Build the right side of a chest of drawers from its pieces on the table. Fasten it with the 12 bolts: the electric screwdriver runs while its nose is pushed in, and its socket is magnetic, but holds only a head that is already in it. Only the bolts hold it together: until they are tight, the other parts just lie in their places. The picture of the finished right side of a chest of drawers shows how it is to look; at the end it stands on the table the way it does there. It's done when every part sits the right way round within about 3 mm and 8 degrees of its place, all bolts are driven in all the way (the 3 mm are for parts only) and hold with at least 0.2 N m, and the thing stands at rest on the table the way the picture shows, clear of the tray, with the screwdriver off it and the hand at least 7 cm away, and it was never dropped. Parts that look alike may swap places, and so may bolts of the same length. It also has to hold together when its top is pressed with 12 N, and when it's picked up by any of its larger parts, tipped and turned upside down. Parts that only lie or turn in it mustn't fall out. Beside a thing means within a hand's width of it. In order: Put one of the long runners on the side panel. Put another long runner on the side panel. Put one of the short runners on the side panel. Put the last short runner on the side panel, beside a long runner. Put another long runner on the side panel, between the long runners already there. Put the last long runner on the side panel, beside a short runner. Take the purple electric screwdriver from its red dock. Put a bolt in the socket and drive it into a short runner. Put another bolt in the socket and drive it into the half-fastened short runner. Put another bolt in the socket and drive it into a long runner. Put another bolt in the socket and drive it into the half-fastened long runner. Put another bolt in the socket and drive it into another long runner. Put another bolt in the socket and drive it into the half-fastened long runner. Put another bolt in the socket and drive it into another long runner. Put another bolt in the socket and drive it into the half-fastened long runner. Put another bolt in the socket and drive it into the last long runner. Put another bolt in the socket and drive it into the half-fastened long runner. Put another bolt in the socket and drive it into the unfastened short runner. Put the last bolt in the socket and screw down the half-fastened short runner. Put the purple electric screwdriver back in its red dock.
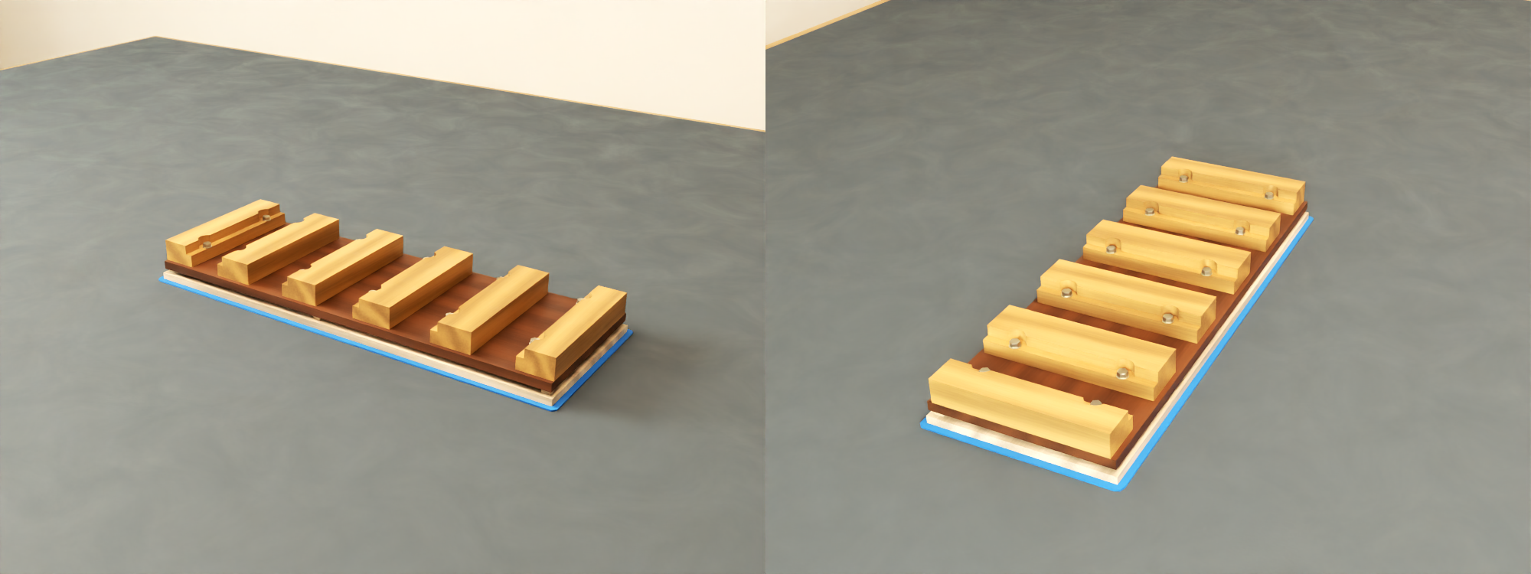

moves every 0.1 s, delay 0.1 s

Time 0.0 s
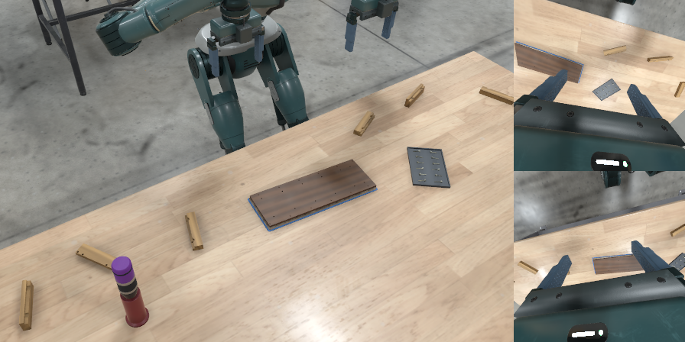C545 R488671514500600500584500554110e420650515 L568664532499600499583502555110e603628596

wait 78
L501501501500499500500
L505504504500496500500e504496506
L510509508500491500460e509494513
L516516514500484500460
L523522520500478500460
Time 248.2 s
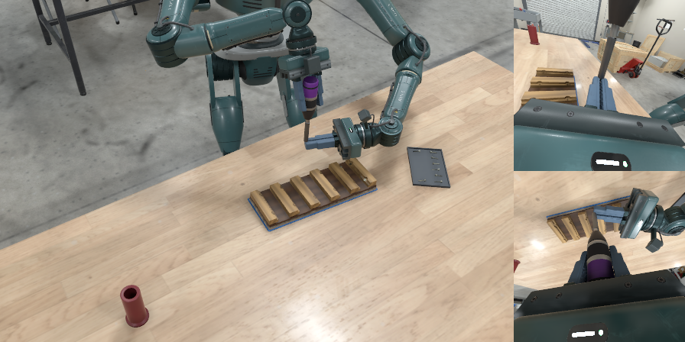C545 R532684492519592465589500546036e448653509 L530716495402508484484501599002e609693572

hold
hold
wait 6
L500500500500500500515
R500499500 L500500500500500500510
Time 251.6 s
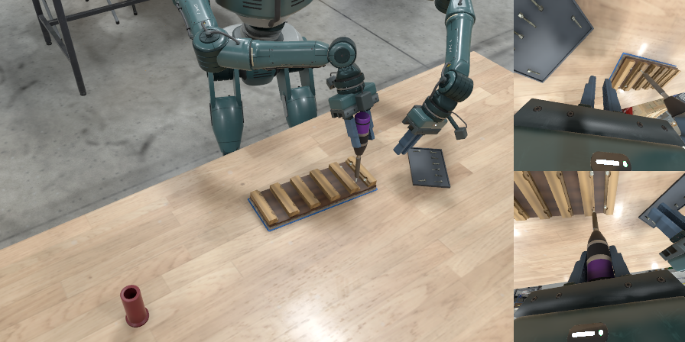C545 R563698477529588462579500561036e473658513 L593723497459591493427463443014e627649571

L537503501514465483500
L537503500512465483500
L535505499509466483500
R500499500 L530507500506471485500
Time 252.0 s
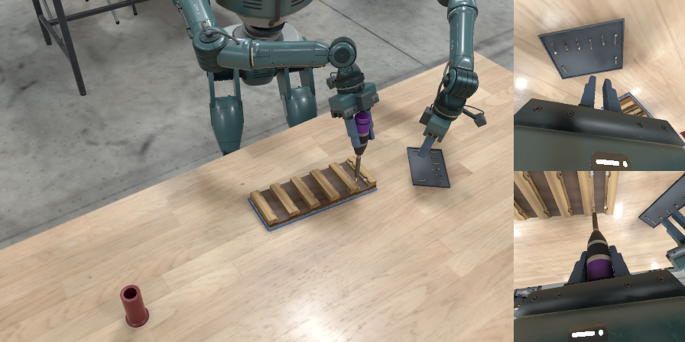C545 R563698477529588462579500561036e473658513 L609724496485599497460491409014e626643569

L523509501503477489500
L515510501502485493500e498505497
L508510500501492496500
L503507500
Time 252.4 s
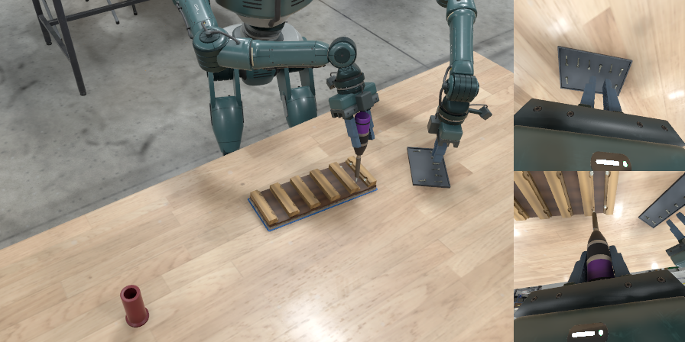C545 R563698477529588462579500561036e474658513 L617728496499600500488500401014e624642566

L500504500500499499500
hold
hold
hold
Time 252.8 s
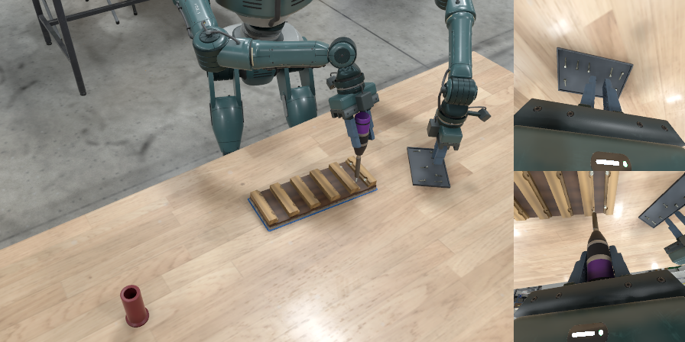C545 R563698477529588462579500561036e474658513 L618730496500600500489500401014e623644566

hold
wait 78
L500500501
L498500505
L494500511500499500500
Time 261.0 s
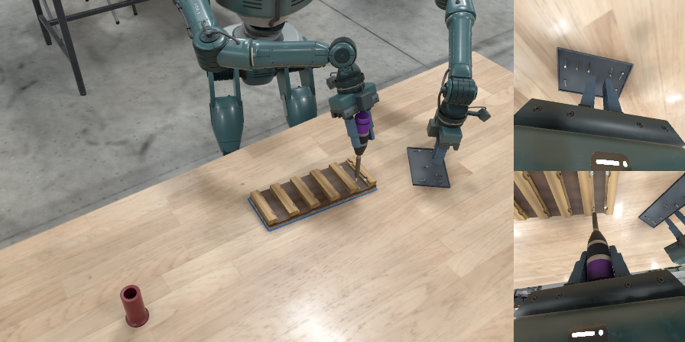C545 R563698477529588462579500561036e473658513 L618730496500600500489500401014e624644566

L489500521500498500500e512498517
L486499529500498500500
L486499532500497500500
L486499530500497500500
